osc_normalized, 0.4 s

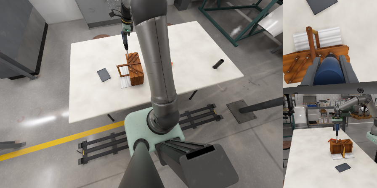R 633 77 339, 4 26 -97, 99 -14 0, 34. Base. Camera -10 134 805, 39 -11 -91, -28 -96 0

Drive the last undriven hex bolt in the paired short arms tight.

[0.000, 0.000, 0.000, 0.000, 0.000, 0.000, 0.56, 0.000, 0.000, 0.000]
